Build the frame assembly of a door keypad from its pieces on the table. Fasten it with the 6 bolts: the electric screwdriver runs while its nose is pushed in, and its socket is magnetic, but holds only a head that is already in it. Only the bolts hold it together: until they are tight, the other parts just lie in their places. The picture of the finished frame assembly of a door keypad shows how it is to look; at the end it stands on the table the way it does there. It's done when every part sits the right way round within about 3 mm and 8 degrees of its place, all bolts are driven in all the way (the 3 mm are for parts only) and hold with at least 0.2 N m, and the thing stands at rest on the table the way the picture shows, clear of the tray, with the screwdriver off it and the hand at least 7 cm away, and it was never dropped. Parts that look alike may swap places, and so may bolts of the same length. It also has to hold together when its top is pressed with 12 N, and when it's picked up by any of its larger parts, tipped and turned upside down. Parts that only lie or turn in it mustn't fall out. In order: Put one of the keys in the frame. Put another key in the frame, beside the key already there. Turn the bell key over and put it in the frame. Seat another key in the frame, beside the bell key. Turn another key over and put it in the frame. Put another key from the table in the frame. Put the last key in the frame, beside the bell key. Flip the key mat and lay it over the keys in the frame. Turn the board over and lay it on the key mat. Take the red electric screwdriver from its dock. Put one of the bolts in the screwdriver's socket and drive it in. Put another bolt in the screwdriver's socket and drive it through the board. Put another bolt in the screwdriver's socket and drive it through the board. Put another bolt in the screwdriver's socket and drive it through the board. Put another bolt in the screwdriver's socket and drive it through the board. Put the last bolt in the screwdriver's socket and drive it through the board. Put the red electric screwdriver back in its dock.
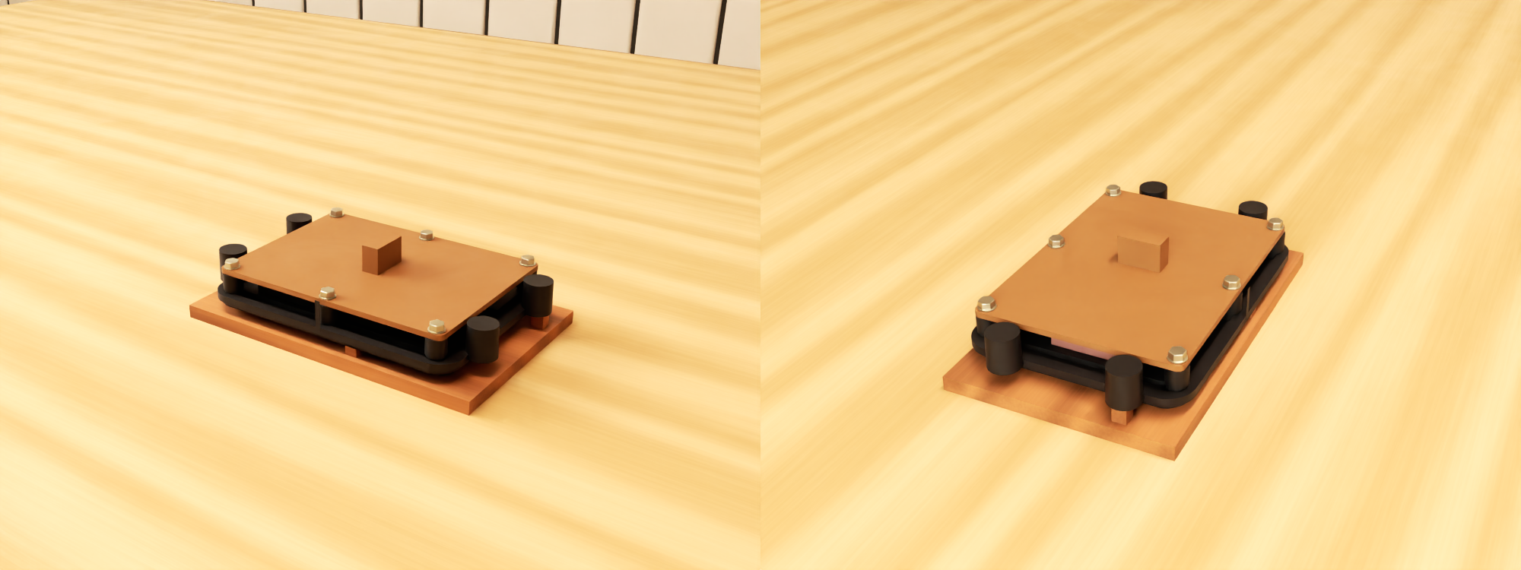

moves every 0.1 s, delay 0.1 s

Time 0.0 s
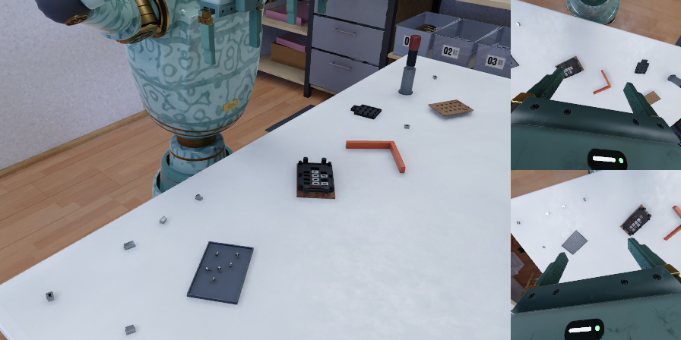C534 R490579468500600500566500575110e424547448 L532583542501600500566500575110e571527602

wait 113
R499497501 L499497501
R499490501e497489503 L499491501e494486504
R499482501e496478506 L499482501e489475507
R498474502499500499500e495471507 L498474502499500499500e488469507
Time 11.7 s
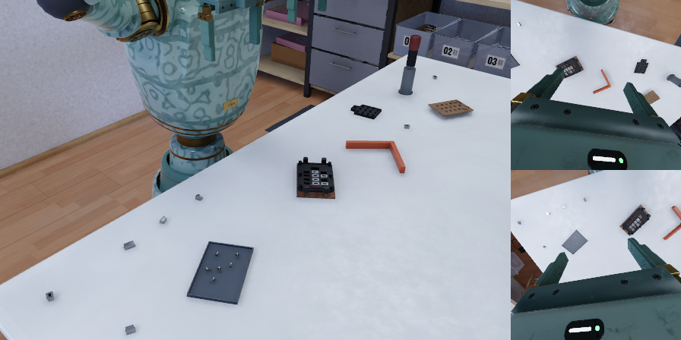C534 R490577468500600501566500575110e424545449 L532582542500600500566499575110e570525603

R498472502e496469507 L498472502e490468506
R500471500e496467507 L500471500500500500500e491466505
R501474499e498468506 L501474499e493468503
R501478500e499473504 L501479500e496473502
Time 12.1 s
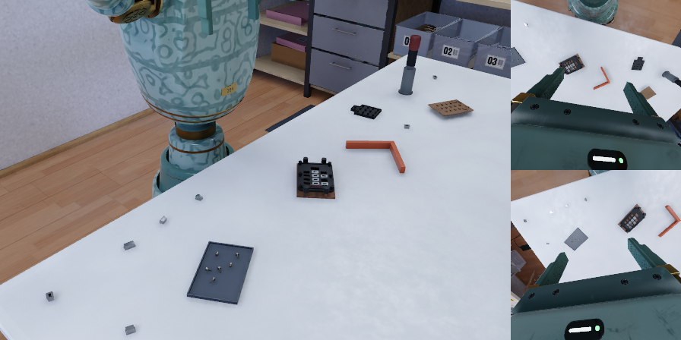C534 R489564468500600500566500575110e422532452 L532568542501600500566499575110e564512606

R500485500500500500500e499481502 L500485500e498479500
R500494499 L500493500
hold
L501500499
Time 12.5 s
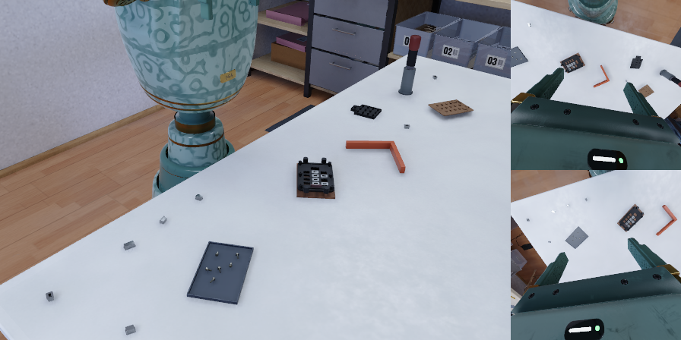C534 R489559468500600500566500575110e421524454 L532563542501600500566499575110e562503607

R501498500500500500500
L499499501500500500500
hold
hold
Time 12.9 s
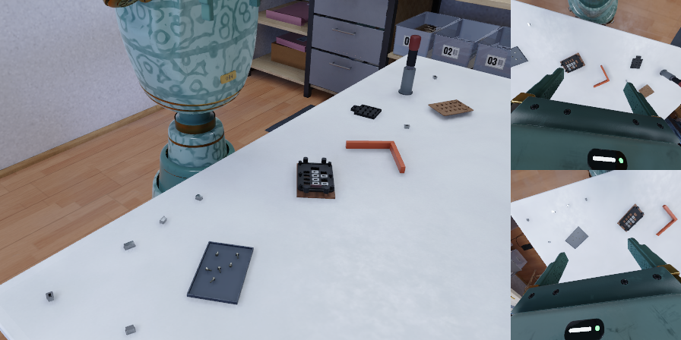C534 R490559468500600500566500575110e422524454 L532564542501600500566499575110e563504607

hold
L501499498499501500500
R499499501 L502500495497502500500e502499501
L502500492495503500500
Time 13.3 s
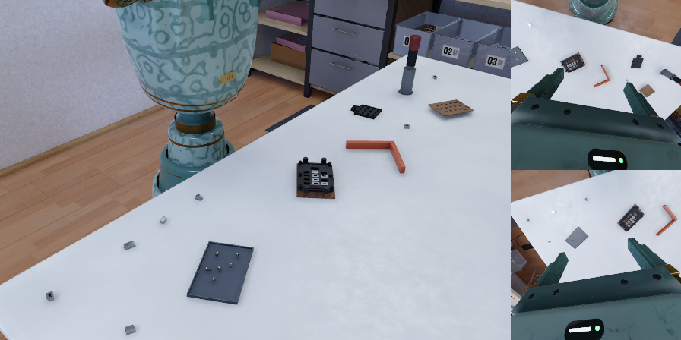C534 R490559467500600500566500575110e422524454 L532564541501600500567500574110e563504607

L503500489493505499500
L505501485491507499500e504505502
L507500480489508498500
L508498477486510497500e505506504
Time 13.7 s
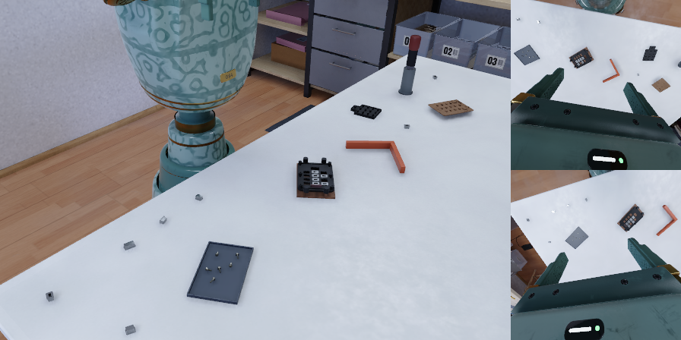C534 R490559468500600500566500575110e421523454 L534564535501599488573507568110e564505607

L508496474484512497500e506507505
L508494471482513496500
L509491469480515494500e508510504
L510488467478517492500e507509506
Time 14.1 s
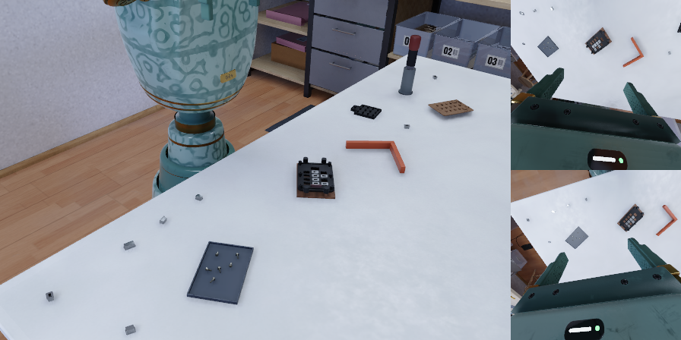C534 R490559468500600500566500575110e421524454 L537562523502594465585517551110e567509608

L509484466477519489500e508510506
L508479465475520487500e509513506
L507474466473521485500e510514507
L506469469472523482500e510515508
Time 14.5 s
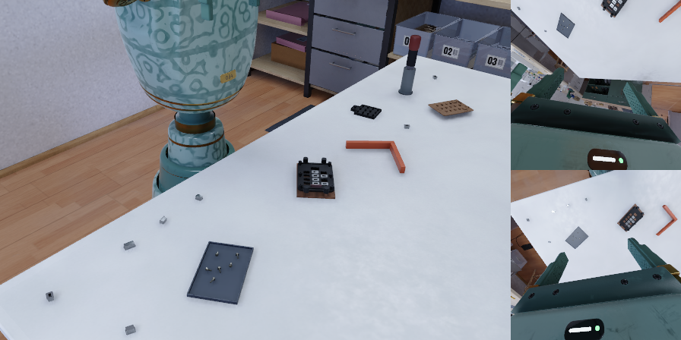C534 R490559468500600500566500575110e421524454 L541555508502576435597514519110e570513610

L503465473470524478500e510515509
L500462478469524475500e510517509
L497459483469524472500e510517509
L494460490469523470500e509518509
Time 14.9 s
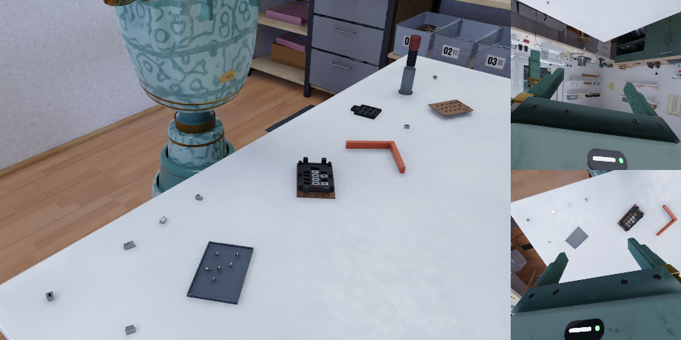C534 R490559468500600500566500575110e421524454 L542540497493543410597481484110e574519613

L491461498468522467500
L490465506468521465500e509521512
L490469512468519463500
L491476517469517462500
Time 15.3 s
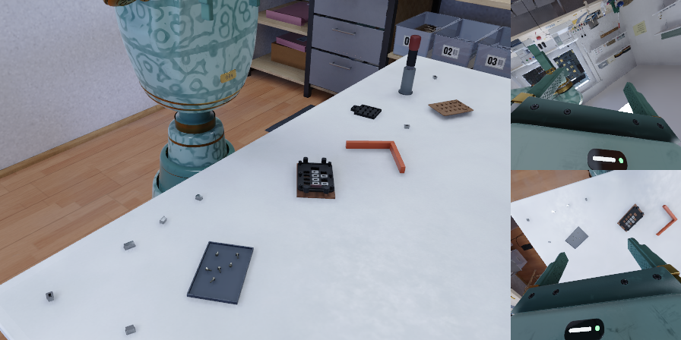C534 R490559468500600500566500575110e421524454 L538525497475507403567429477110e578526617

L493486522470515461500
L495495525472514461500
L497506526475512461500e504522516
Re500500500 L499516527477511460500
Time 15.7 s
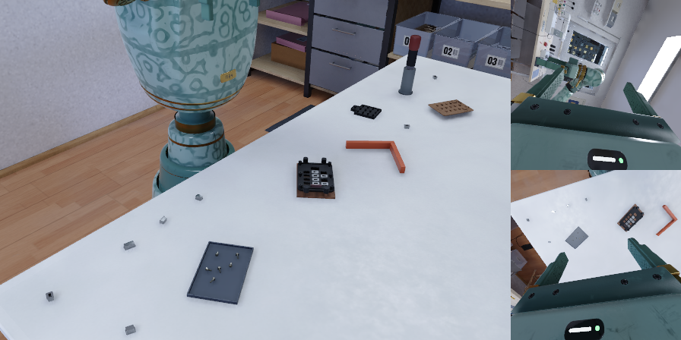C534 R490559468500600500566500575110e421524454 L536520507453489413514401505110e580534623

L502526527481510460500e502521517
Re500497500 L504533527483510460500
L508544526487510460500e500520517
Re499496500 L512546526490510461500
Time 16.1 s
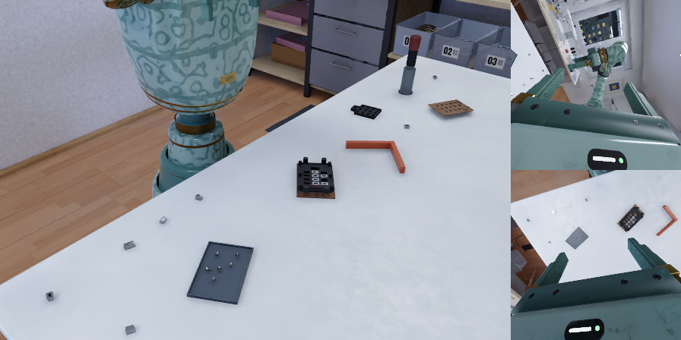C534 R490559468500600500566500575110e422525454 L537532518437499423460415534110e581543630

L517556525494509462500e498518517
Re499496500 L519554527496509463500
L523559527500509466500e497517515
L526554528502510467500
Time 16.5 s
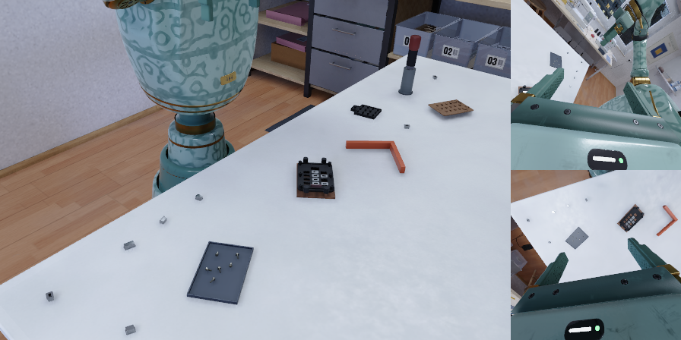C534 R490559468500600500566500575110e422524454 L544555529434528430428451548110e580548638

L528556530505509470500e496514514
L530550530506508472500
L530547531508508475500e495507513
L530543532509507477500
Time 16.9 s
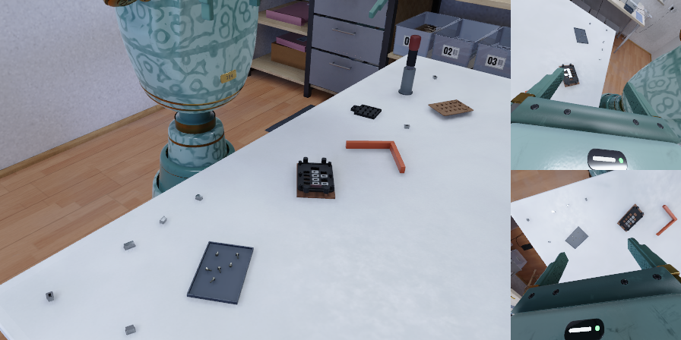C534 R490559468500600500566500575110e422524454 L557578541444558440420481556110e578553645

L529538532510506480500e495506511
L527533531510506482500
L525528529510505485500
L522523527509504487500e496503507
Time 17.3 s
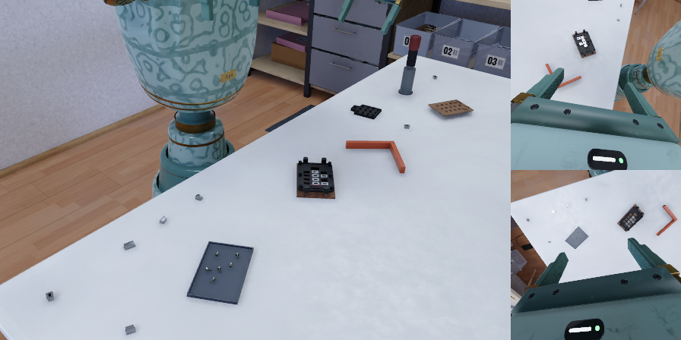C534 R490559468500600500566500575110e421523454 L569593554458578454422495562110e576556650

L519519525508503489500
L516516522507503491500
L513512517507503493500
L510508513505502495500
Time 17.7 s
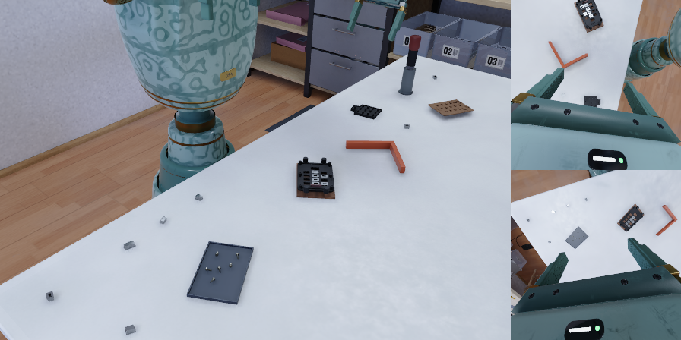C534 R490559468500600500566500575110e421523454 L576601564469588464425500566110e574557653

L506505509503501497500
L502502505502500498500
hold
hold
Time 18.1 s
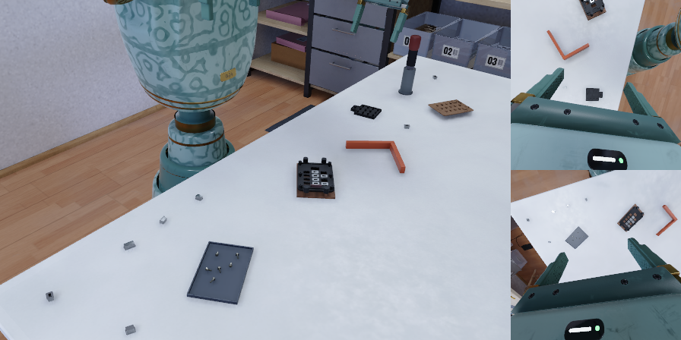C534 R490559468500600500566500575110e421523454 L579603567472591468425500567110e574556654

L500500500
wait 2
R500500500
R499503496501504499500
R496509487503513498500
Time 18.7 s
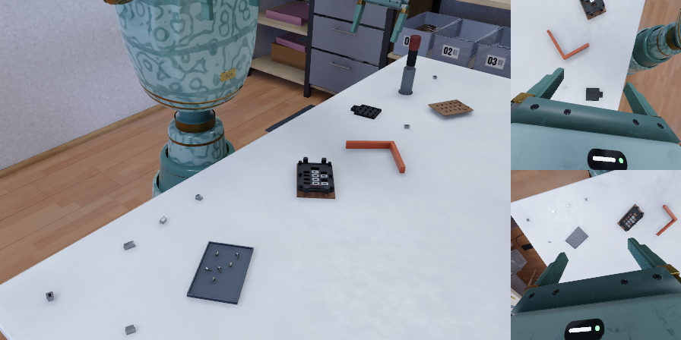C534 R490559468500600500566500575110e421523454 L579603567472591469425500567110e574556654

R492517475505524497500e484525492
R486526464506535496500
R477536454507545497500e466541493
R465543448507554498500
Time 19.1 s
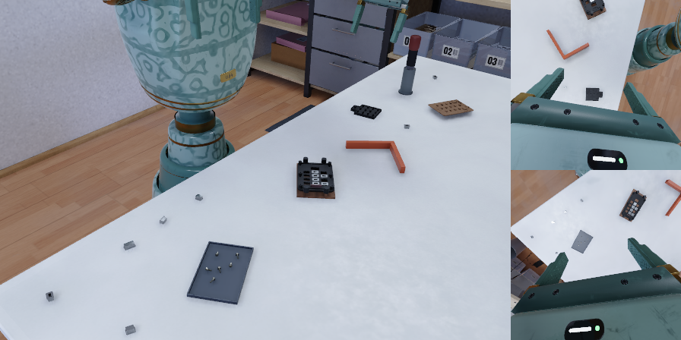C534 R488564460504600505583494556110e415532451 L579603567472591469425500567110e574557654

R451548446507560501500e451542506
R439550447505562504500
R430548452503561506500
R424540460500558508500
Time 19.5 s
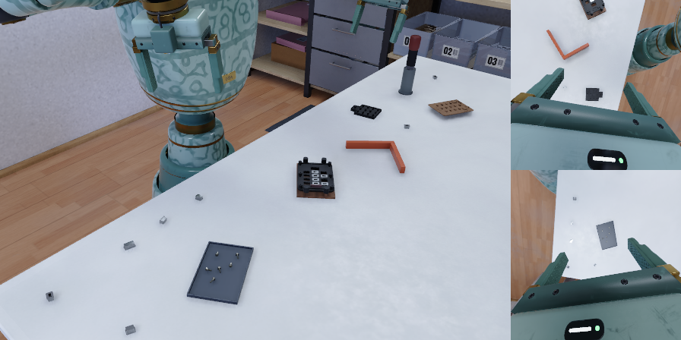C534 R467586435511599509594493466110e395550453 L579604567472591469425500567110e574558654

R425533470498551509500e459511525
R435524479497541508500
R452514487497529506500e478499517
R472508493498516505500 Le500502499
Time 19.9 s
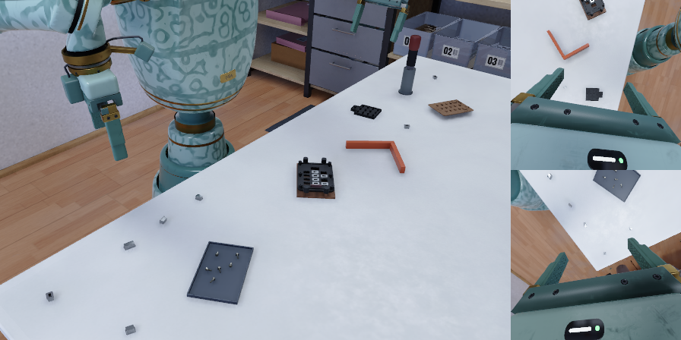C534 R437601422504600502545500411110e377556463 L579603567472591469425500566110e574557654

R489502498
hold
R501498500500500500500
hold
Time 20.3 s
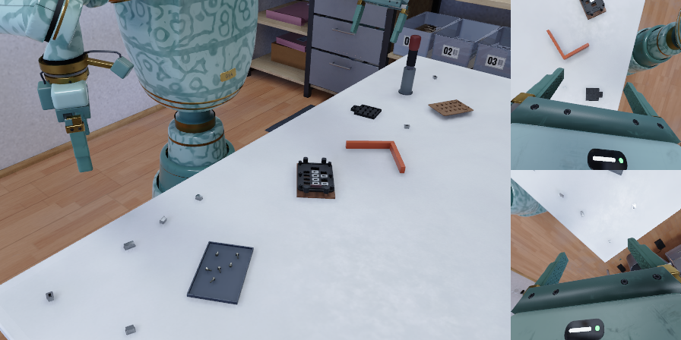C534 R430603420500600500532500405110e374556466 L579603567472591469425500567110e574558654

hold
hold
B500494500
B500482500
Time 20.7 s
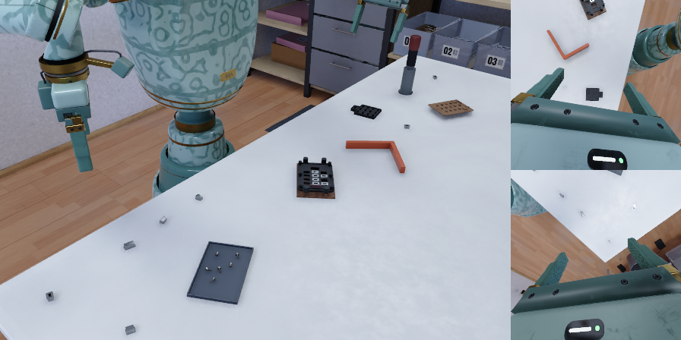C534 R430603420500600500531500405110e374556465 L579603567472591469425500567110e574557654

B500470500
B500462500
B500459501
B500462501
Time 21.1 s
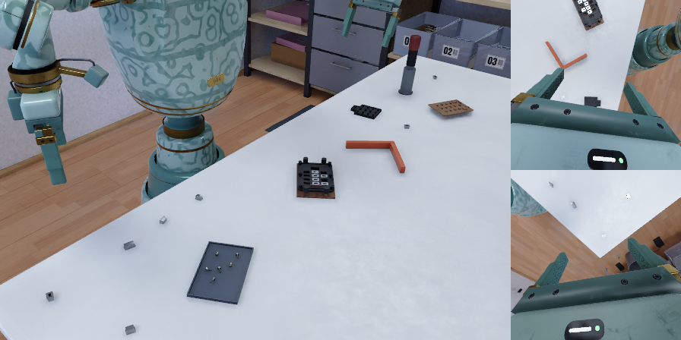C534 R422603411500600500531500405110e367556457 L571603559472591469425500567110e566557645

B500470500
B500482500
hold
hold
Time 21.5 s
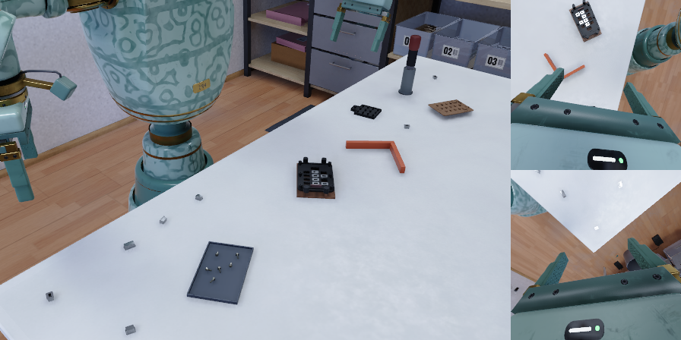C534 R414603401501600500532500405110e359556447 L562603549472591469425500566110e558557636

hold
hold
hold
hold
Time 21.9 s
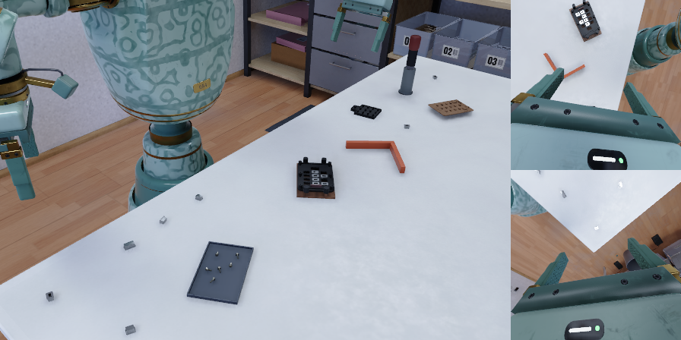C534 R414603402500600500532500405110e359556447 L563603549472591469425500566110e558557636

hold
hold
hold
hold
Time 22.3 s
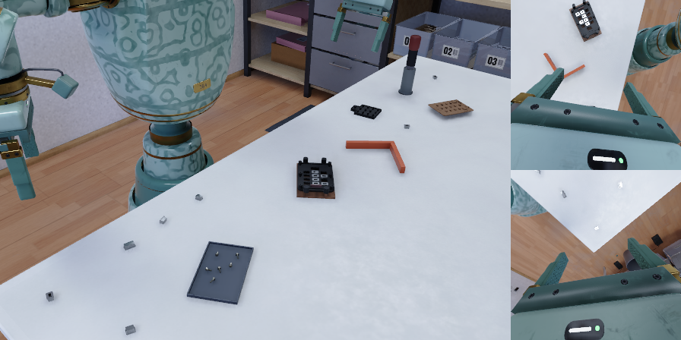C534 R414603402500600500532500405110e359556447 L563603549472591469425500566110e558557636

hold
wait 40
R500500500500500500460
R500504500500501500460
R500510500500501500460
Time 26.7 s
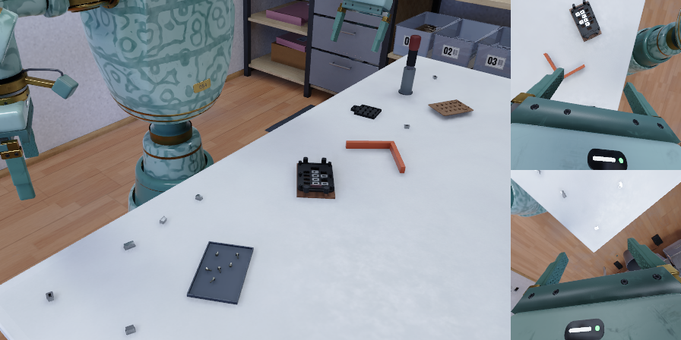C534 R414603402500600500532500405109e359556447 L563603549472591469425500566110e558557636

R499521500500502500481
R499533500500504500500
R500543500500506500500
R500550499500507500500
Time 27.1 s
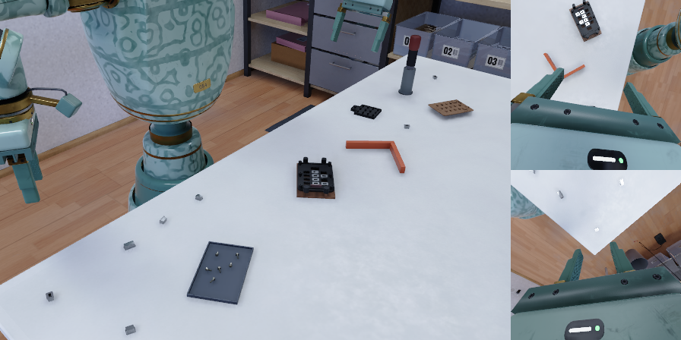C534 R414609402500600500529500404050e359556447 L563603549472591469425500566110e558557636

R500554499499507499500
R500555499499507499500
R499555498499507499500
R500555498500507499500
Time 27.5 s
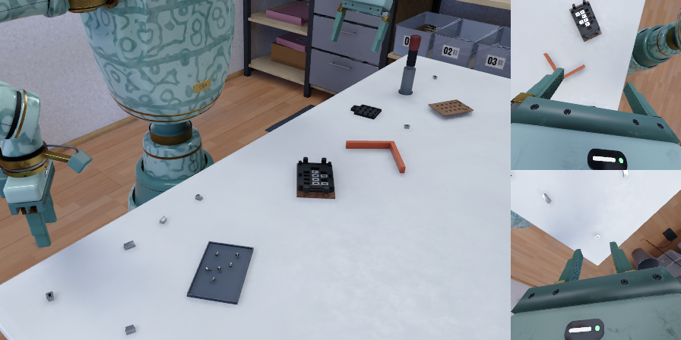C534 R414631401500600500519500402050e362558445 L563603549472591469425500566110e558557636

R500551498500506499500
R500544498499505500500
R500533499499504500500
R501522500499503499500e512503494
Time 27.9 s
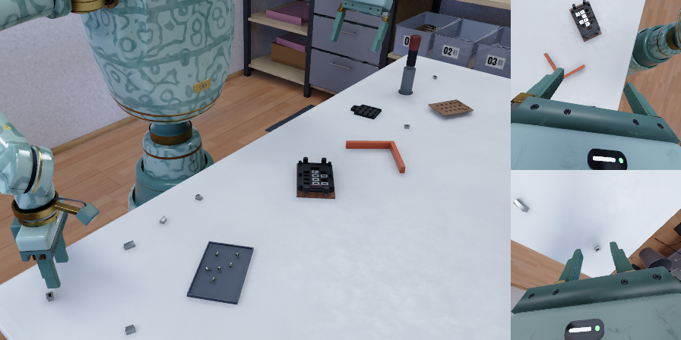C534 R414656400500600501509501400050e369561440 L563603549472591469425500566110e558557636

R501511500
R500503500
hold
hold
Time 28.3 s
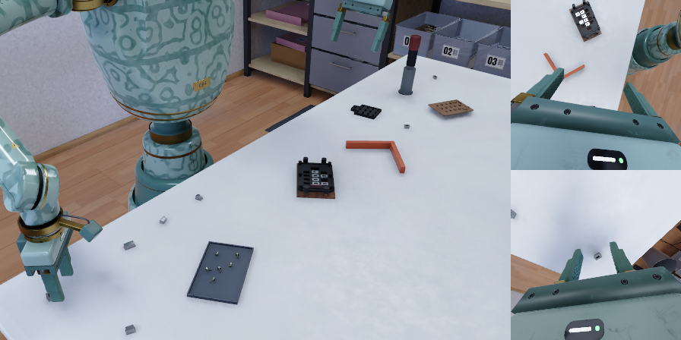C534 R415662400501600500506500400050e373562438 L563603549472591469425500566110e558557636

hold
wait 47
R499500500500499500476
R497501500500496500500
R494502500500490500500
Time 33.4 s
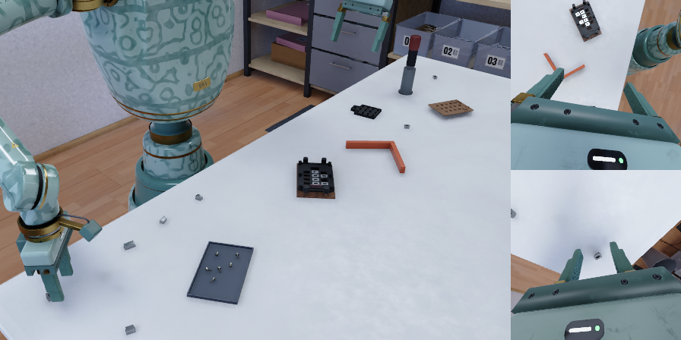C534 R414662400501600500507500400039e373562438 L563603549472591469425500566110e558557636

R490504501500484500500
R488506501500480500500
R487508501500480500500
R489509500500483500500
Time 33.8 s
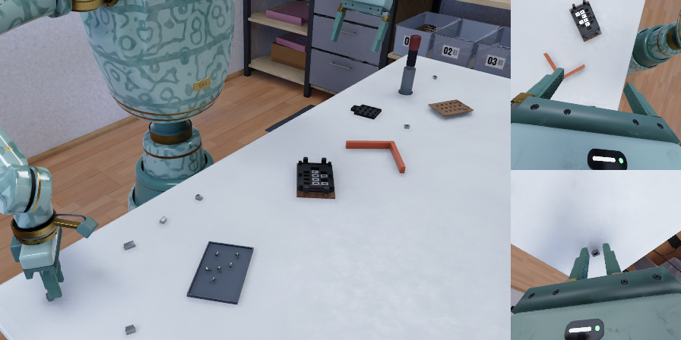C534 R411664400501600500528500404026e371562439 L563603549472591469425500566110e558557636

R493509500500489500500
R496507501500494501500
R499505501
hold
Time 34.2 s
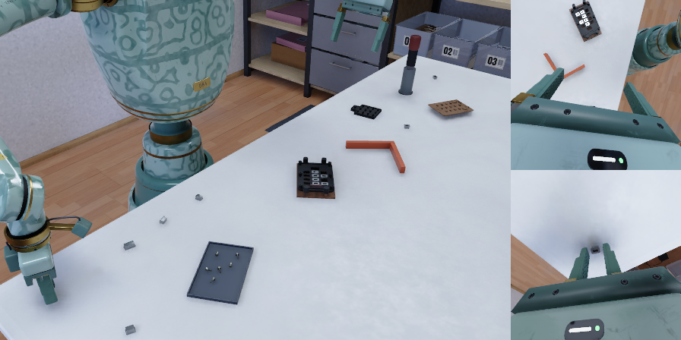C534 R407668400500600500545500411026e372563439 L563603549472591469425500566110e558557636

R500501500
hold
hold
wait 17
R500500500500500499493
